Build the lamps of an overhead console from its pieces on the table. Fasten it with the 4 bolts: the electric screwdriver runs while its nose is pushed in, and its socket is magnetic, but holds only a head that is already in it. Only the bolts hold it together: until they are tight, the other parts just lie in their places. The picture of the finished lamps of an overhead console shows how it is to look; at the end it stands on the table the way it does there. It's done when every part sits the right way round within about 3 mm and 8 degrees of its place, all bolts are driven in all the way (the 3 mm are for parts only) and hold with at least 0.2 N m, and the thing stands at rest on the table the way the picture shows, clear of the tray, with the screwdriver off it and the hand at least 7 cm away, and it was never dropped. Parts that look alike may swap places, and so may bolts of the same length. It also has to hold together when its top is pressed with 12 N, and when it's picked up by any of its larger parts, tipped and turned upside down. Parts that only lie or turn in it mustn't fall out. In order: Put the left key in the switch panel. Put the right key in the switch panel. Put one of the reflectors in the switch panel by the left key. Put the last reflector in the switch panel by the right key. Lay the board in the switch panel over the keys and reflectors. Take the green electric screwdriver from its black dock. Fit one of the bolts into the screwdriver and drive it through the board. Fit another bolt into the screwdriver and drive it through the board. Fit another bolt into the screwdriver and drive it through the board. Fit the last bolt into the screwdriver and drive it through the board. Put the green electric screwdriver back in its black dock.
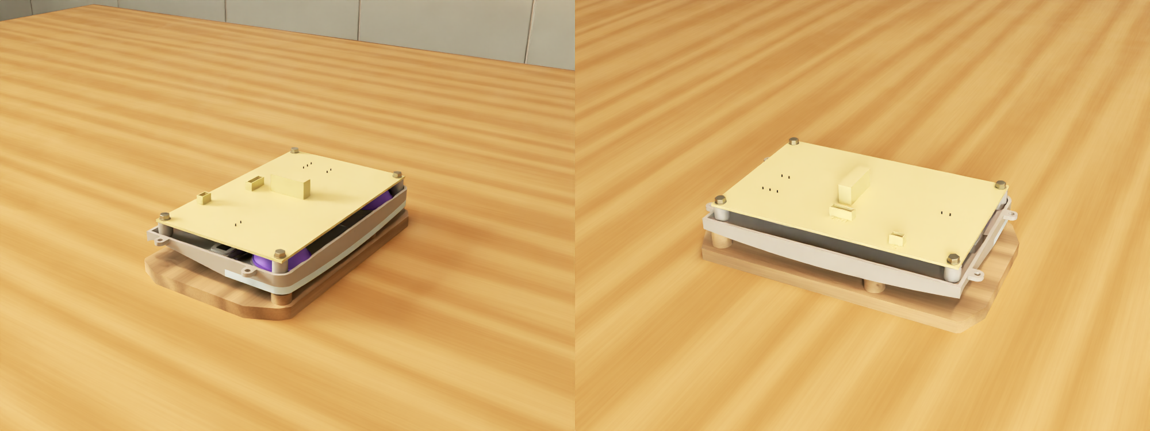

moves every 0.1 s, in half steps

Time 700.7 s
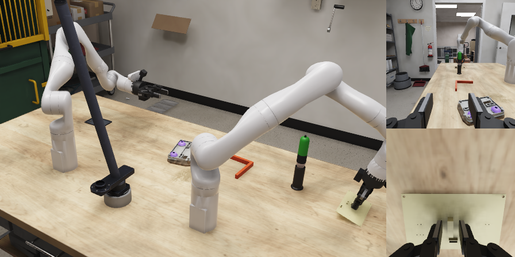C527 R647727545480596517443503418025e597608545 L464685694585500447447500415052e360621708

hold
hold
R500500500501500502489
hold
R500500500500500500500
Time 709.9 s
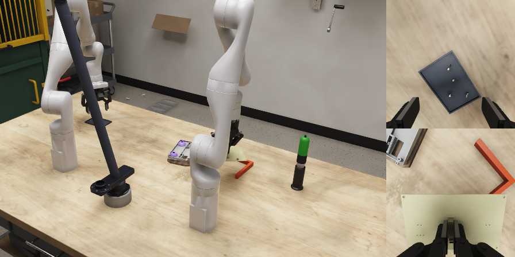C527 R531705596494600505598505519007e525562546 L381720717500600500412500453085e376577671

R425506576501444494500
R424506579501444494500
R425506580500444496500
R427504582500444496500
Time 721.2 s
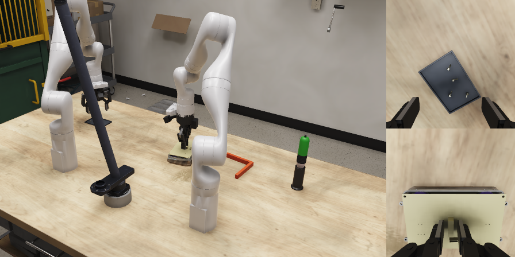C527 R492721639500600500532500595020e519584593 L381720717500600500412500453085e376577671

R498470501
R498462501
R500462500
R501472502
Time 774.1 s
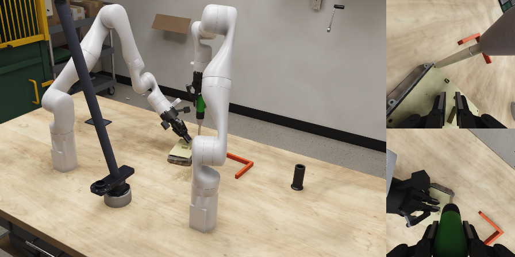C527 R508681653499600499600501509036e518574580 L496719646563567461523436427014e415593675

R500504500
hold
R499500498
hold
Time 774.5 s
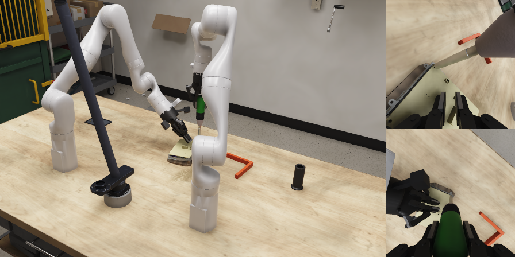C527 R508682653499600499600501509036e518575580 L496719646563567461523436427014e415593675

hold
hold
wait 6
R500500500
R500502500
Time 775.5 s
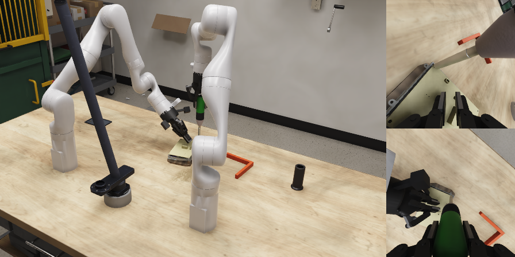C527 R508682653499600499600501510036e518574580 L496719646563567461523436427014e415593675

R500504500
R500502500
R499504498 L500502500
R499508498 L500504500
R500510500 L499508503
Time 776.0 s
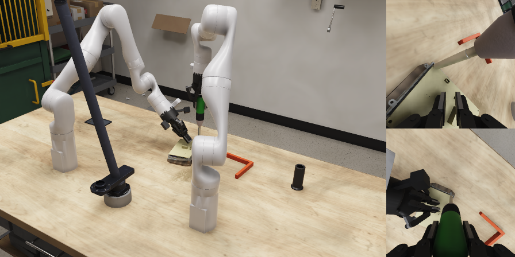C527 R508682653499600500600501509036e518574580 L496720646563567461523436427014e416593675

R500510500 L499510503
R500512500 L499510503
R501512497 L501508502
R500512500
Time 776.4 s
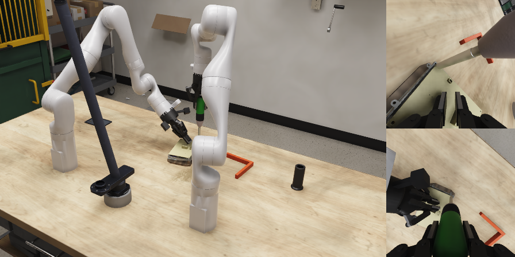C527 R508683653499600499600501510036e518575581 L496721647563567461523436427013e416594676

R500512500
R500512500
hold
R499512498
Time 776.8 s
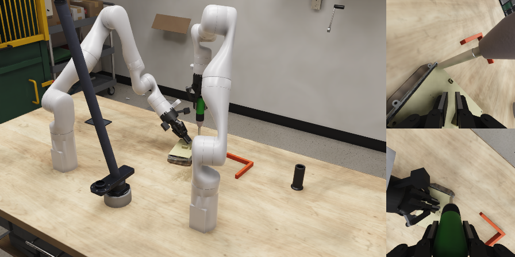C527 R508683653499600499600501510036e518575581 L496721647563567461523436427013e416594676

R499514498
hold
hold
hold
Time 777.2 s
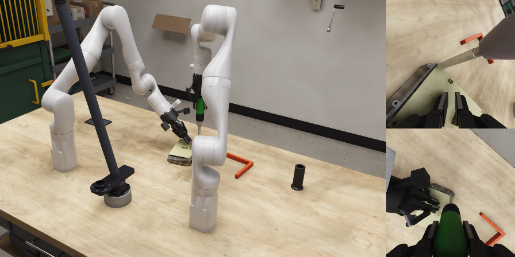C527 R508683653499600500600501510036e518575581 L496721647563567461523436427013e416594676

hold
hold
R502514499
hold
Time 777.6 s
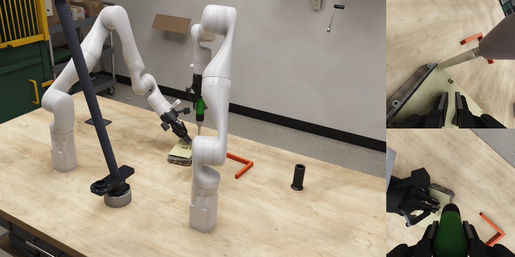C527 R508683653499600500600501510036e518575581 L496721647563567461523436427013e416594676

hold
hold
hold
R501516497
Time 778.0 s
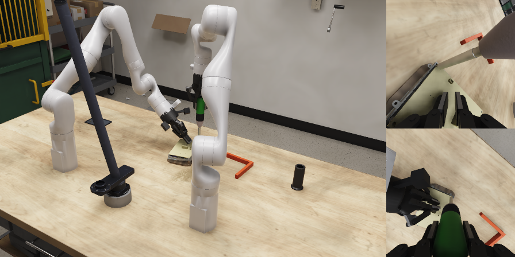C527 R508683653499600500600501510036e518575581 L496721647563567461523436427013e416594676

hold
hold
R499518498
hold
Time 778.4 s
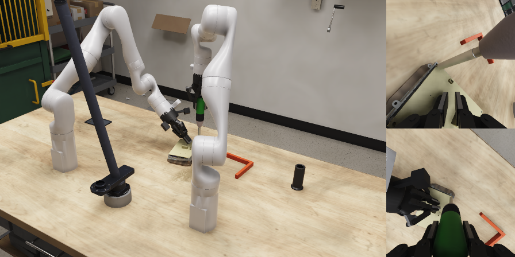C527 R508683653499600500600501510036e518575581 L496721647563567461523436427013e416594676

hold
R502520499
hold
R502520499500500500500 L501504497
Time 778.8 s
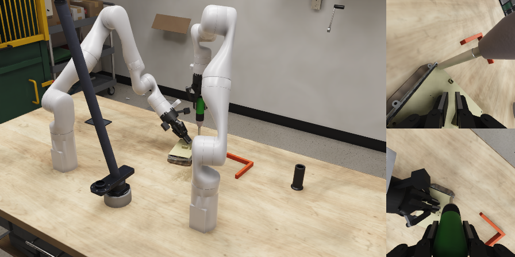C527 R508683654499600499600501510036e518575581 L496721647563567461523436427013e416594676

L502506496
hold
R501522497 L501508494
hold
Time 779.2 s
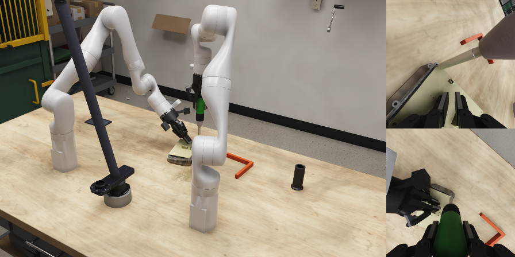C527 R508683654499600500600501510036e518575581 L496721647563567461523436427013e416594676

hold
hold
R502522496
hold
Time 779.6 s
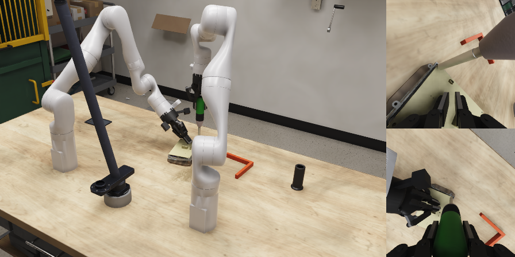C527 R508683654499600500600501510036e518575581 L496721647563567461523436426013e416594676

hold
hold
hold
hold
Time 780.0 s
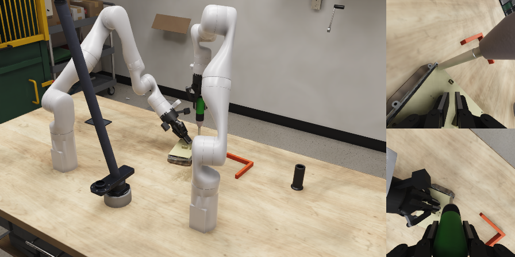C527 R508683654499600500600501510036e518575581 L496721647563567461523436426013e416594676

hold
R501518497
R501510494
R500504496
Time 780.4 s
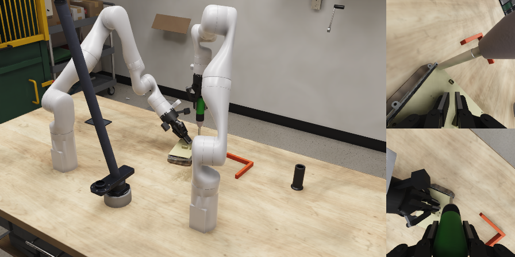C527 R508683654499600500600501510036e518575581 L496721647563567461523436426013e416595676

R498496497
R499498498
R501500497 L500506496
hold
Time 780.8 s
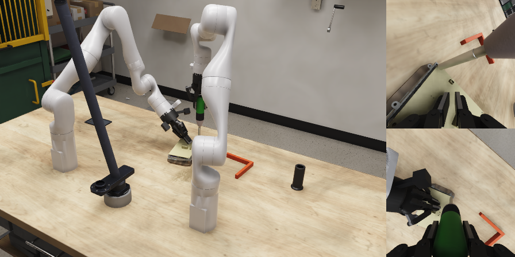C527 R508682653499600500600501510036e518574580 L496721647563567461523436426013e416595676

R499502498
R500506500
R500508500
R500510500
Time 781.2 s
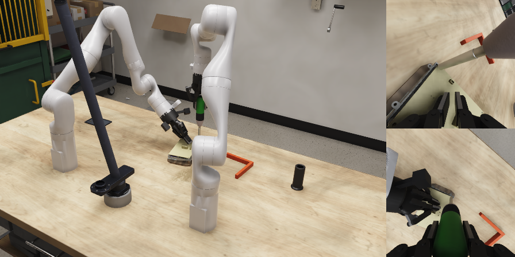C527 R508683653499600500600501510036e518574580 L496721647563567461523436427013e416595676

R500512500
R499514498
hold
hold
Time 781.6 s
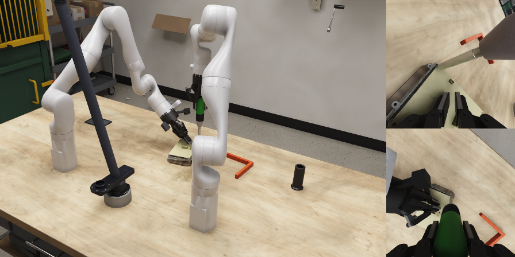C527 R508683653499600500600501510036e518575580 L496721647563567461523436426013e416595676

R501512497
hold
hold
R499512498
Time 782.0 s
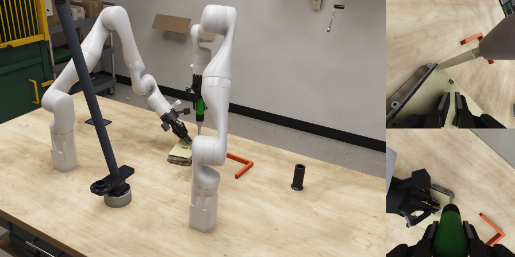C527 R508683653499600500600501510036e518575580 L496721647563567461523436427013e416595676

hold
R499512498
R501512497
R501514497
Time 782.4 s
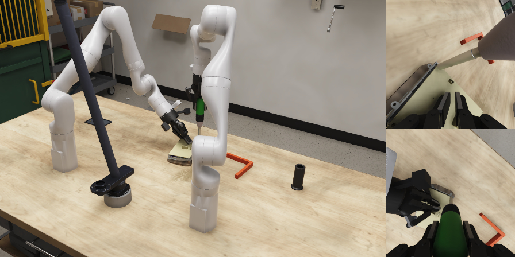C527 R508684653500600500600500510036e518575581 L496722647563567461523436427013e416595676

hold
hold
R501512497
hold
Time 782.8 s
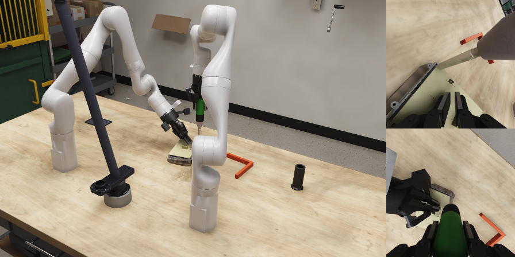C527 R508684653499600500600501510036e518575581 L496722647563567461523436427013e416595676

hold
R501512497
hold
R501512497
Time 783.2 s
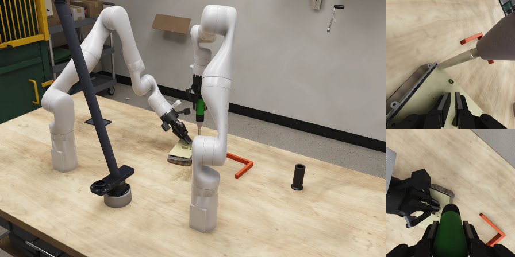C527 R508684653499600500600501510036e518575581 L496722647563567461523436427013e416595676

hold
R501512497
hold
R501512497
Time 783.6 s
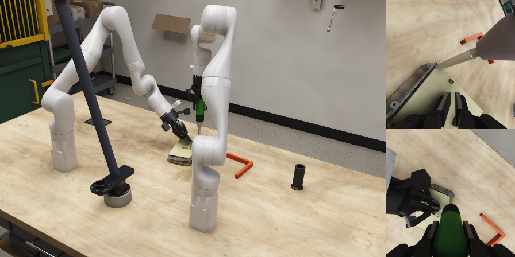C527 R508684653499600500600501510036e518575581 L496722647563567461523436427013e416595676

hold
hold
hold
hold
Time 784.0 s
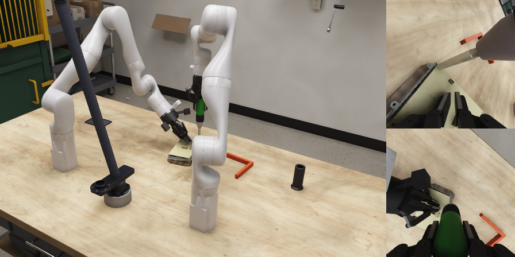C527 R508684653499600500600501510036e518575580 L496722647563567461523436427013e416595676

hold
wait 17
L500506496
L500508496
L500510496
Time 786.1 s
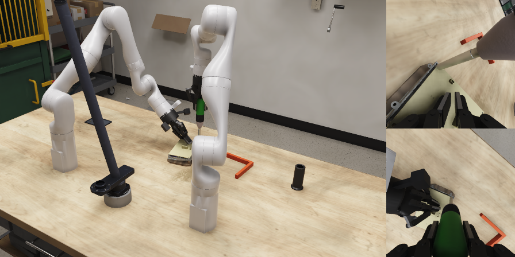C527 R508684653499600500600501510036e518575581 L496722647563567461523436426012e416595676

hold
L500510496
hold
hold
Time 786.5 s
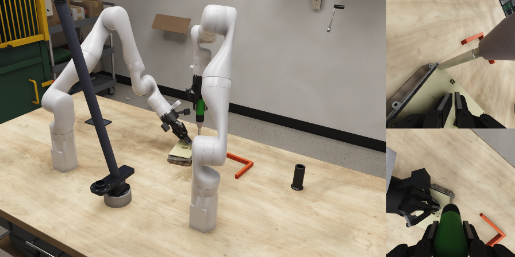C527 R508684653499600500600501510036e518575581 L496722647563567461523436426012e416595677

hold
hold
hold
hold
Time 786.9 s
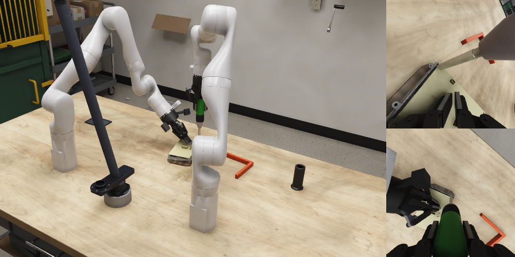C527 R508684653499600500600501510036e518575581 L496722647563567461523436426012e416595677

hold
L498508494
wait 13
R500508500
R500504500498498501500
R500498500498496501500
R499492498500494500500
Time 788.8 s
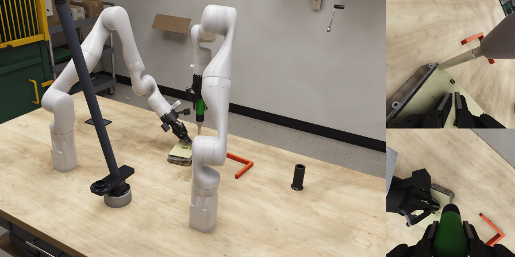C527 R508684654499600500599501511036e518575581 L496722647563567461523436426012e416595677

R498484501
R498474501498496501500
R498462501
R500462500 L498506494
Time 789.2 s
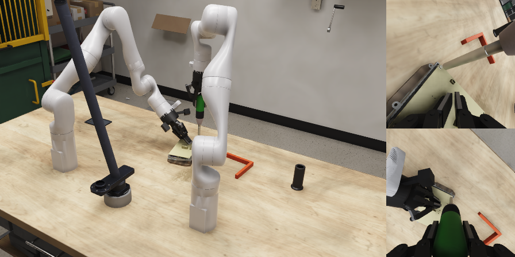C527 R508679653499600499599501514036e518574580 L496722647563567461523436426012e416595677

R500462500 L500504496
R501462502 L498496497
R502470499 L494486499
R502478499 L488470508
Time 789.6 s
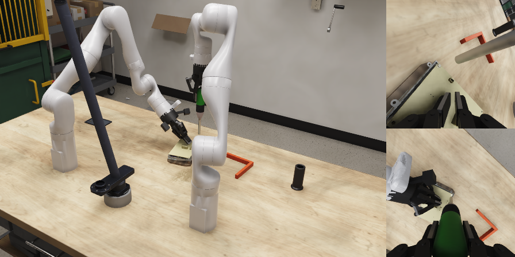C527 R508672653499600499599501514036e518573578 L496721646563567461523436427013e416594676

R500484500 L482456516501500502500
L469452522500500504500
L452452528502500506500
L436460541504498510503
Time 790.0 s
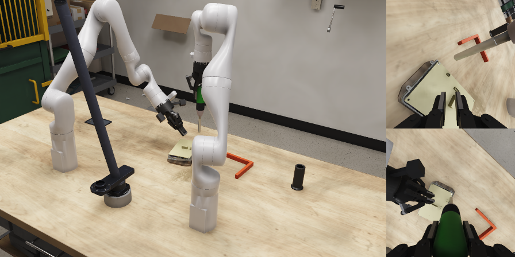C527 R508670653499600499599501514036e518573577 L488711651561569462525437426014e408584669

L424476544506498513503
L415492549505498516503
L409502555507498519495e478476473
L408508556508498521500
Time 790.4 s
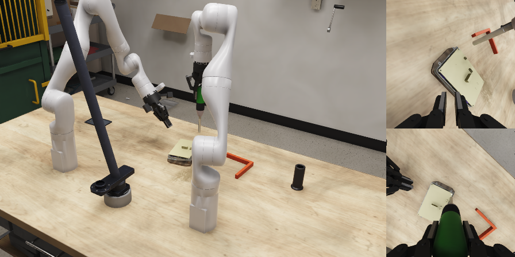C527 R508670653499600499599501514036e518573577 L471708662554577467533444424012e400577663

L405510556508498521500
L403510557508496521500
L406506553508496521500
L407506554508496521500
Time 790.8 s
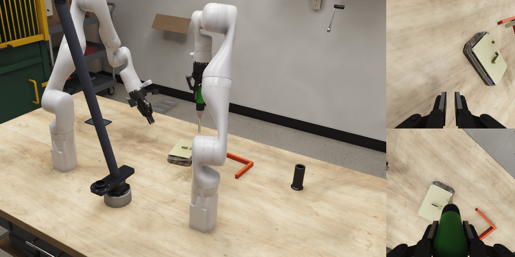C527 R508670653499600499599501514036e518573577 L450710673543586473542454422012e396573659

L406508557510496520500
L404510558510498520500
L403512557509498522500e501498497
L400514559509496522500
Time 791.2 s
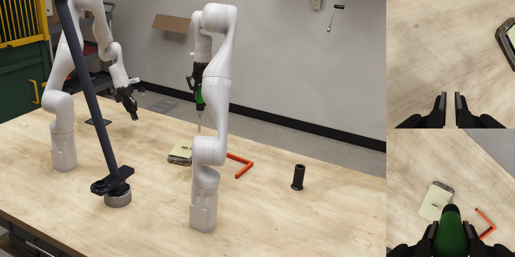C527 R508670653499600499599501514036e518573577 L429712685531593480550466420012e393572658

L401514560510496520500
L402516562510496520500
L407514559511496521500
L409510558511496521500e511508510
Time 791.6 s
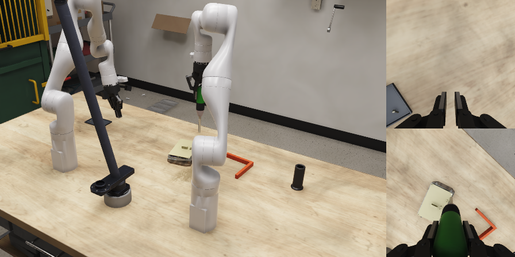C527 R508670653499600499599501514036e518573577 L409714698518598488557480420012e392573661

L411506561512496519500
L413510557512496519500
L418516550509496518500
L432522538507496515500
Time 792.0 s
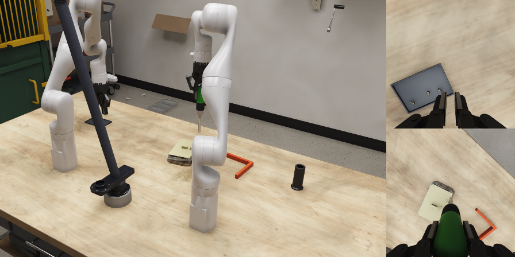C527 R508670653499600499599501514036e518573577 L390717710506600496561493421012e392575664

L446524530508498512500
L467524519505500508500
L481522512
L492516505
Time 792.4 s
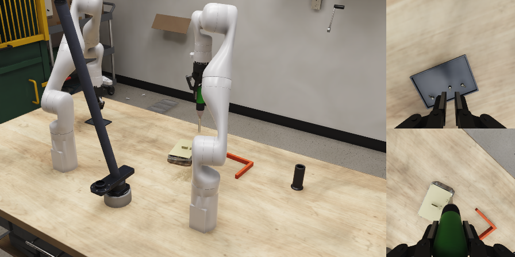C527 R508670653499600499599501514036e518573577 L382722715500600499562499421012e392578669

L498512501
hold
L500502500
hold
hold
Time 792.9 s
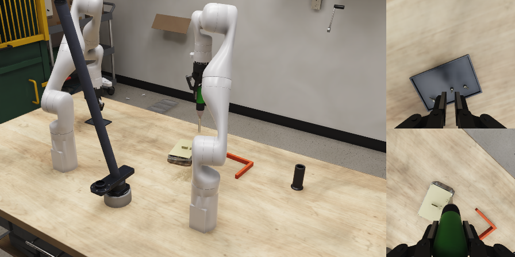C527 R508670653499600499599501514036e518573577 L381723715500600500562500421012e392579671

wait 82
L500502500500498500503
L500504500500498500503
L499508498500500500503
L500514496500500500495
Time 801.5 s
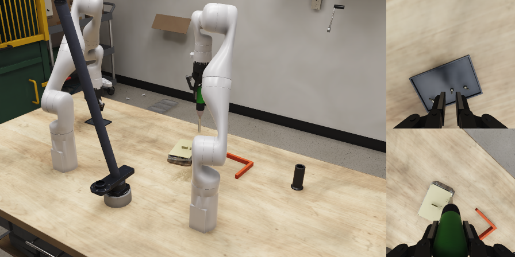C527 R508670653499600499599501514036e518573577 L381724715500600500562500422015e392580671

L500520496500500500500
L501524497
L499524498
L499520498
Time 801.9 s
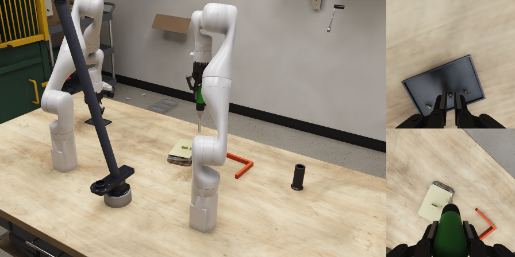C527 R508670653499600499599501514036e518573577 L381729714500600499562500422011e392582674

L500514500
L502508499
L500504500
L500502500
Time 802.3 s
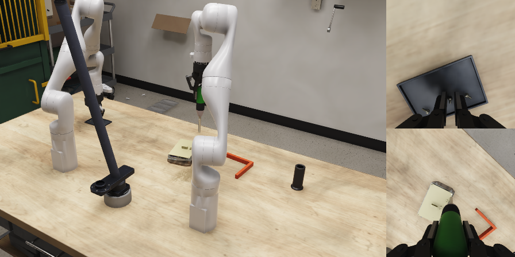C527 R508670653499600499599501514036e518573577 L381731714500600500562500422011e392583676

hold
hold
L500500500500500500495
L500500500500500500495
L500500500500500500495
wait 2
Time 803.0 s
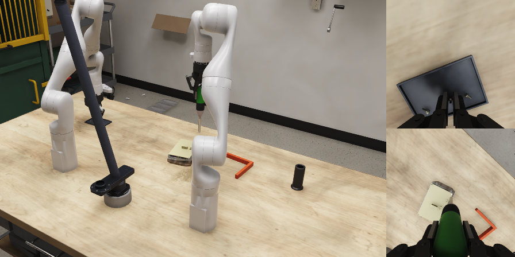C527 R508670653499600499599501514036e518573577 L381731714500600500562500422007e392583676

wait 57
L502500499
L502498499
L501496502
L502494506
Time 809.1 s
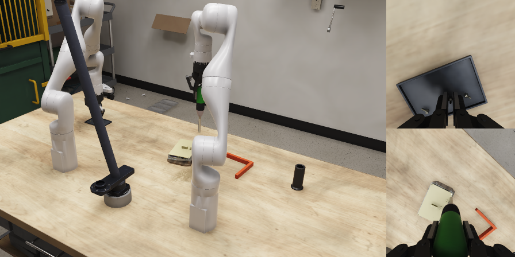C527 R508670653499600499599501514036e518573577 L381731714500600500562500422007e392583675

L503496508
L504500507e513504501
L503504505
L505506504
